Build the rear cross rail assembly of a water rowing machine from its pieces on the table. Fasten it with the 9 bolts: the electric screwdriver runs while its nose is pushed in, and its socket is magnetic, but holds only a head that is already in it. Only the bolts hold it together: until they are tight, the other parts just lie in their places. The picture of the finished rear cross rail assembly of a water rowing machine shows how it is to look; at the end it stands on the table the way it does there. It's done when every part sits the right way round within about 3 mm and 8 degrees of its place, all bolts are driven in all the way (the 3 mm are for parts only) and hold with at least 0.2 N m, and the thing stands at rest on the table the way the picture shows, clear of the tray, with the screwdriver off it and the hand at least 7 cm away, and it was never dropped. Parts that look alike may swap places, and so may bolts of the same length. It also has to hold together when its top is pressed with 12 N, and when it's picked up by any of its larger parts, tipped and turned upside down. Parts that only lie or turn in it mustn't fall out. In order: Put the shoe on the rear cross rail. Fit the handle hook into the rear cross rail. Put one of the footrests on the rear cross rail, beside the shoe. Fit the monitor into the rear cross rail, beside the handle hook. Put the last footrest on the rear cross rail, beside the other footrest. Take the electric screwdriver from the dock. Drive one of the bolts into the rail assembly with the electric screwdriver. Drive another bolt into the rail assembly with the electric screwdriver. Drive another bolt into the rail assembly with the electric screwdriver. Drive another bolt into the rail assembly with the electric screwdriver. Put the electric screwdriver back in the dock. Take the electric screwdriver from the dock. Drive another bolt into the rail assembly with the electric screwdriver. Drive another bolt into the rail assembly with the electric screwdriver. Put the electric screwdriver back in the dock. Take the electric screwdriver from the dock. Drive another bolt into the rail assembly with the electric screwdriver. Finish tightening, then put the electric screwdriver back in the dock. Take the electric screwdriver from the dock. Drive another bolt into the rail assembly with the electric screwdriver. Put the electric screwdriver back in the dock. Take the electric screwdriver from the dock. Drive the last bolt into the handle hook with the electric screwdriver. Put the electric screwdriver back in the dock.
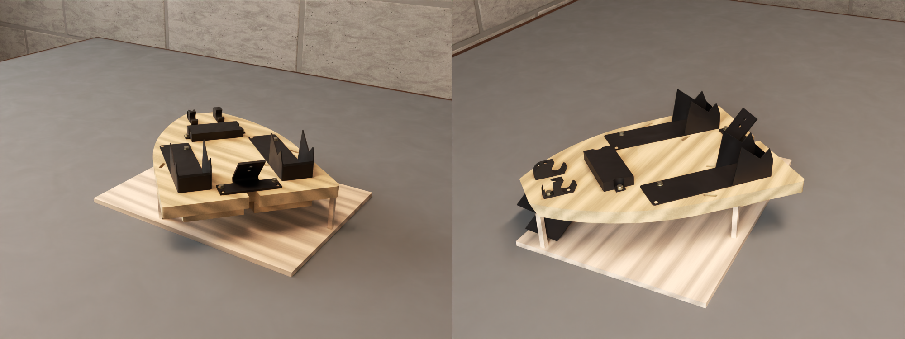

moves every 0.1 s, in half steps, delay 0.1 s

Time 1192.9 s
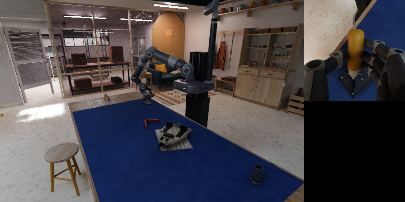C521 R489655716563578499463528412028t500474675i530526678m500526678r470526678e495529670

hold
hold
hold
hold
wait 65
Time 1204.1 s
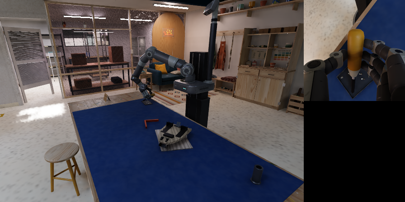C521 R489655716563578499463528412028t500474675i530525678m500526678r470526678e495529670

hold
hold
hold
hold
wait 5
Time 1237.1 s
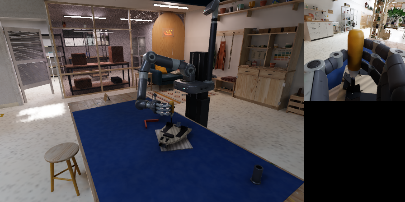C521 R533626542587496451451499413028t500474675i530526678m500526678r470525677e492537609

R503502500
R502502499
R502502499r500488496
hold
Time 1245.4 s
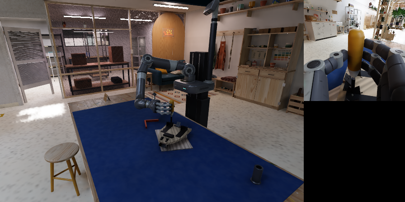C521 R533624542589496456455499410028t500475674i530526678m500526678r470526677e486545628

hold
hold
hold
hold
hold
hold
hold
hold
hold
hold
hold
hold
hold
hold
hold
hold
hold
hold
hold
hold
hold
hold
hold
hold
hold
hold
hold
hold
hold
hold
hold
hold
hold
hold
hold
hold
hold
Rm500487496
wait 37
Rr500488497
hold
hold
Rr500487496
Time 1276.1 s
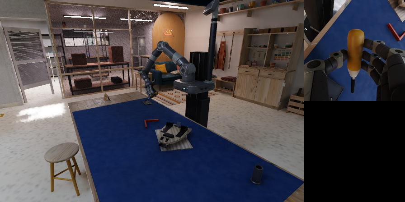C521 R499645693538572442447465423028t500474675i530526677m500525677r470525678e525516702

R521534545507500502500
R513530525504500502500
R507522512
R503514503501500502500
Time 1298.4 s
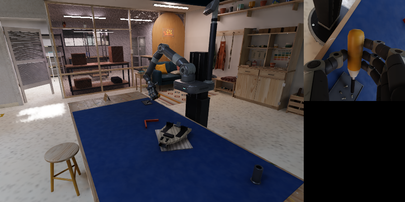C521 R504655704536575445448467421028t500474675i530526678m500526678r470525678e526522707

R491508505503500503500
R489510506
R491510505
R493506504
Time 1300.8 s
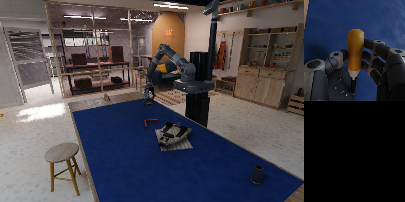C521 R488658698507577436418468452028t500474675i530526678m500526678r470525678e529522710

R494500515
R493498516
R491498520
R491498520
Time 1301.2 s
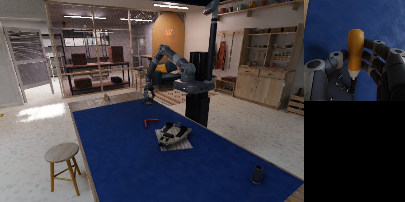C521 R487658702507576436418468452028t500474675i530526678m500526678r470525678e528525711

R491498520
R491498520
R491498520
R491498520i500486495
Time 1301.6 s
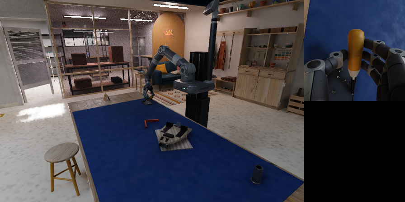C521 R485658706507576436418468452028t500474675i530526678m500526678r470525678e528527712

R492498522
R494498521
R494498518i500487496
R494498515
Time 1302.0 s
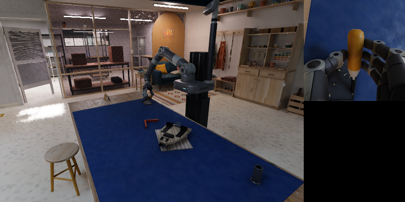C521 R483658711507576436418468452028t500474675i530526678m500526678r470525678e527530713

R496500511
R496500508
R499498508500498500500
R507498515500488500500
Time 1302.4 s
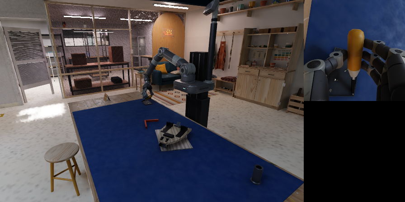C521 R482658713507576436418468452028t500474675i530526678m500526678r470525678e527531713

R513500523500476500500
R516500528502470499500
R514498527502470499500
R510496518500480500500
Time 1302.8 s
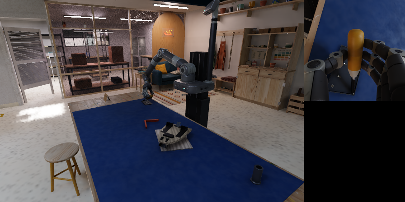C521 R485658718517576438427468440028t500474675i530526678m500526678r470526678e525534714

R505494506
R506492495
R509488492
R512486490
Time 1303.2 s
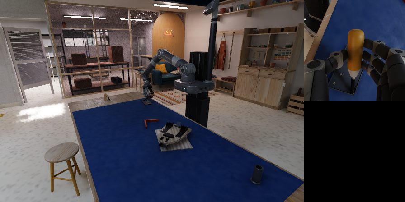C521 R487657719523576440432468434028t500474675i530526678m500526678r470525678e525535713

R514486491
hold
R502496499
hold
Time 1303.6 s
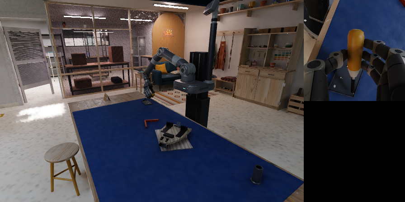C521 R489655718522577440432468434028t500474675i530526678m500526678r470525678e526531713

hold
hold
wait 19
Rm500489497
hold
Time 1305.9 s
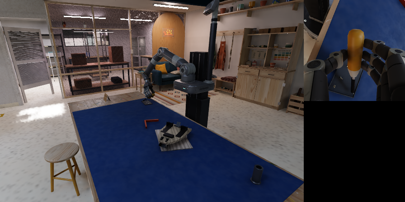C521 R489655718523576440432468434028t500474675i530526678m500526678r470525678e526531713

hold
hold
hold
hold
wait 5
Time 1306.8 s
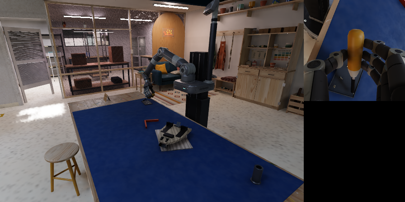C521 R489655718523576440432468434028t500474675i530526678m500526678r470526678e526531713

hold
hold
hold
hold
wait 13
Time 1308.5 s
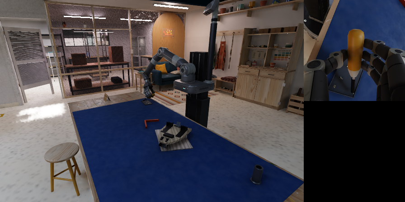C521 R489655718523576440432468434028t500474675i530526678m500526678r470526678e526531713

hold
hold
hold
hold
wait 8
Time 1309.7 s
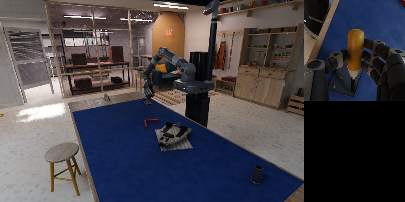C521 R489655718523576440432468434028t500474675i530526678m500526678r470526678e526531713

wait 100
Rm500488496
hold
hold
hold
hold
hold
hold
hold
hold
hold
hold
hold
hold
hold
hold
hold
hold
hold
hold
hold
hold
hold
hold
hold
hold
hold
hold
hold
hold
hold
hold
hold
hold
hold
hold
hold
hold
hold
hold
hold
hold
hold
hold
hold
hold
hold
hold
hold
hold
hold
hold
hold
hold
hold
hold
hold
hold
hold
hold
hold
hold
hold
hold
hold
hold
hold
hold
hold
hold
hold
hold
hold
hold
hold
hold
hold
hold
hold
hold
hold
hold
hold
hold
hold
hold
hold
hold
hold
hold
hold
hold
hold
hold
hold
hold
R500500500
R497506503
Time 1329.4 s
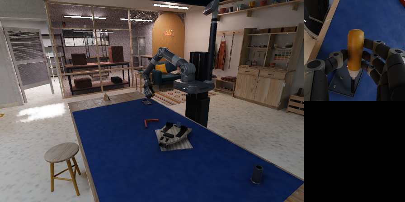C521 R489655718523576440432468434028t500474675i530526678m500526678r470525678e526531713

R493510504m500489497
R491510505501500502500
R492508506
R494504505
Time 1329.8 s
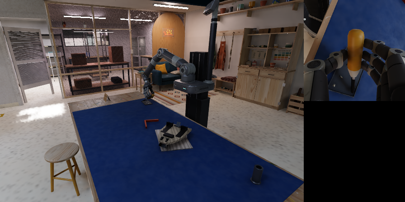C521 R488657719522577440432468434028t500474675i530526678m500526678r470526678e525534713

R494500505
R495498504
hold
R498498501
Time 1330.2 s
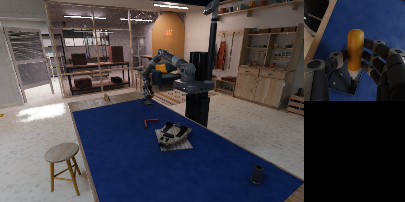C521 R487658719522577440432468434028t500474675i530526678m500526678r470526678e524535713

R497498500505498496500
R497498497515490490500
R496496495521482485500
R496496495526480484500
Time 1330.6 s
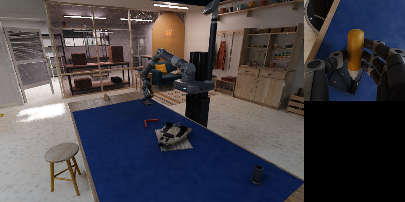C521 R486658719531580449435479427028t500474675i530526678m500526678r470526678e519533708

R495496497527480483500
R496494498526480481500
R495494497521482485500
R496494498512490493500
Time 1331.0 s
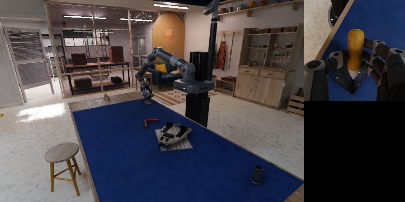C521 R486657719547583470445501416028t500474675i530526678m500526678r470526678e510530698

R500492500
R504492499
R505494496
R508494494
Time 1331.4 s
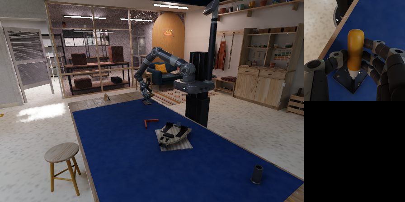C521 R486656719548583472446503416028t500474675i530526678m500526678r470526678e510529696

R512494490
R515492490
R512492490
R506494495
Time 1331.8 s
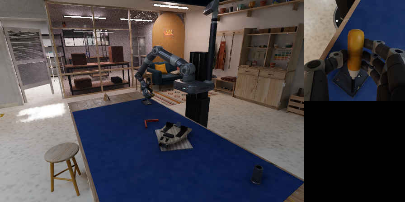C521 R489655717548583472446503416028t500474675i530526678m500526678r470526678e511527696

hold
hold
hold
hold
hold
hold
hold
hold
hold
hold
hold
hold
hold
hold
hold
hold
hold
hold
hold
hold
hold
hold
hold
hold
hold
hold
Rm500488496
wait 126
Rr500486495
hold
hold
hold
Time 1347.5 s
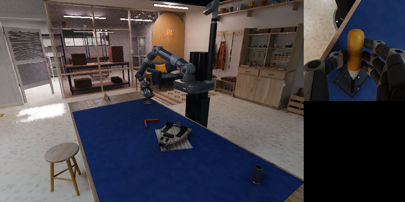C521 R489655717548583472446503416028t500474675i530526678m500526678r470526678e512526696

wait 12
Ri500486495
hold
hold
Rt500522492m500489497
hold
hold
Ri500487496
Rt500522491r500487496
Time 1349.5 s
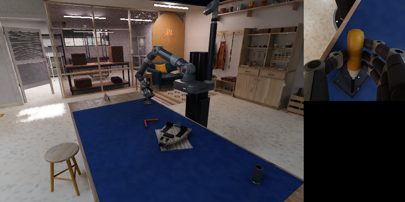C521 R489655717548583472446503416028t500474675i530525677m500525678r470525677e512526696

hold
hold
hold
hold
hold
hold
hold
hold
hold
hold
hold
hold
hold
hold
hold
hold
hold
hold
Rt500523491
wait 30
Ri500488497
hold
hold
Ri500487496
hold
hold
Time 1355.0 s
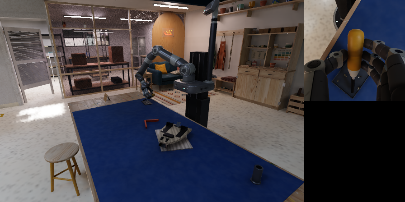C521 R489655717548583472446503416028t500474675i530526678m500526678r470525678e512526696

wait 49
Rt500523490
hold
hold
Rr500487496
hold
hold
hold
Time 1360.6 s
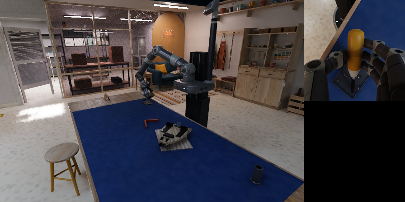C521 R489655717548583472446503416028t500475675i530526678m500526678r470526678e512526696

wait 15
R500494500498502501500
R500488497498504501500
R498480494494510502500
R497474490489516506500
R496474485486522509500
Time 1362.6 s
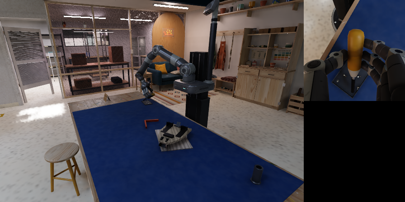C521 R489653716546583468443500418028t500475675i530526678m500526678r470526678e513524696

R495478481485526510500
R495482478483528511500
R497484477483530511500
R497490474485530513500
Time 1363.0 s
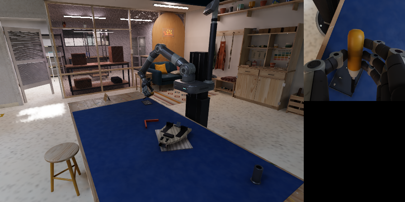C521 R487648711531581450428485433028t500475675i530526678m500526678r470526678e522521703

R497496474486530514500
R497502474486530517500
R497506477486530517500
R496510480487528516500
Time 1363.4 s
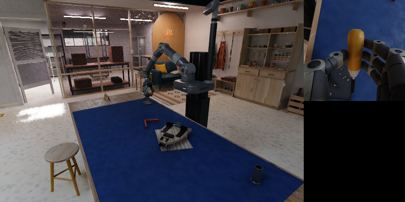C521 R486648705509577436417470453028t500475675i530526678m500526678r470526678e530519708

R495514481491526515500
R496520485495522512500
R498522488495516509500
R501520494497508505500
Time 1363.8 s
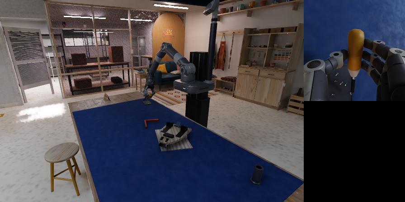C521 R484651701490572432413460470028t500475675i530526678m500526678r470526678e536520713

R502514499
R500508500
R500504500
hold
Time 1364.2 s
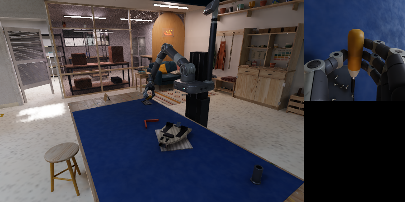C521 R484655700487571431413458473028t500475675i530526678m500526678r470526678e536522714

hold
Rt500522491
hold
hold
hold
hold
hold
hold
hold
hold
hold
hold
hold
hold
hold
hold
hold
hold
hold
hold
hold
hold
hold
hold
hold
hold
hold
hold
hold
hold
hold
hold
hold
hold
hold
hold
hold
hold
hold
hold
hold
hold
hold
hold
hold
hold
hold
hold
hold
hold
hold
hold
hold
hold
hold
hold
hold
hold
hold
hold
hold
hold
hold
hold
hold
hold
hold
hold
hold
hold
hold
hold
hold
hold
hold
hold
hold
hold
hold
hold
hold
hold
hold
hold
hold
hold
hold
hold
hold
hold
hold
hold
hold
hold
hold
hold
hold
hold
hold
Rm500488496
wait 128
Ri500486495r500486495
hold
hold
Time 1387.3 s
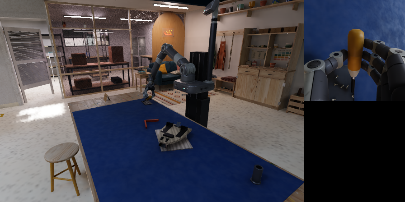C521 R484655700487571431413458473028t500474675i530526678m500526678r470526678e536522714

hold
Ri500487496
hold
hold
hold
hold
hold
hold
hold
hold
hold
hold
hold
hold
hold
hold
hold
hold
hold
hold
hold
hold
hold
hold
hold
hold
hold
hold
hold
hold
hold
hold
hold
hold
hold
Rr500487496
hold
hold
hold
hold
hold
hold
hold
hold
hold
hold
hold
hold
hold
hold
hold
hold
hold
hold
hold
hold
hold
hold
hold
hold
hold
hold
hold
hold
hold
hold
hold
hold
hold
hold
hold
hold
hold
hold
hold
hold
hold
hold
hold
hold
hold
hold
hold
hold
hold
hold
hold
hold
hold
hold
hold
hold
hold
hold
hold
hold
hold
hold
hold
hold
hold
hold
hold
hold
hold
hold
hold
hold
hold
hold
hold
hold
hold
hold
hold
hold
hold
hold
hold
hold
hold
hold
hold
hold
hold
hold
hold
hold
hold
hold
hold
hold
hold
hold
hold
hold
hold
hold
hold
hold
hold
hold
hold
hold
hold
hold
hold
hold
hold
hold
hold
hold
hold
hold
hold
hold
hold
hold
hold
Ri500488496
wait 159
Ri500488497
hold
hold
hold
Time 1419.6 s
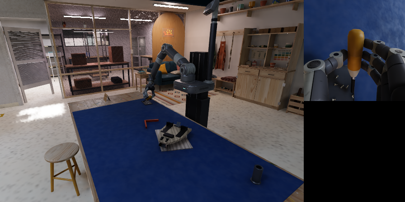C521 R484655700487571431413458473028t500474675i530526678m500525678r470525678e536522714

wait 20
R504498505495500507500i500487496
R512498511490500513500
R517498517486500517500
R516498516484500518500e532530533
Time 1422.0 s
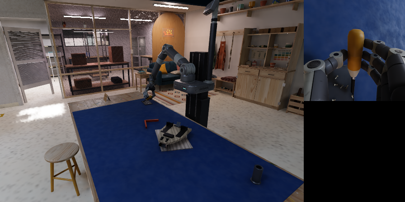C521 R485655701484568429416453474028t500474675i530526678m500525678r470525678e539524717

R509502514490500513500m500489497e512526518
R499508511e493518504
R494510508498500501500
R491510508
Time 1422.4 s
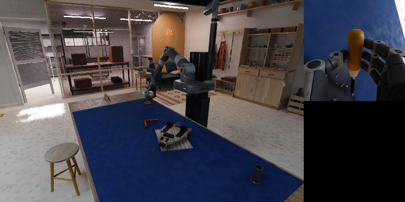C521 R487656704478561424420444478028t500474675i530526678m500526678r470525678e542531721

R494508508
R497504505
R498500507
R499498508501498502500
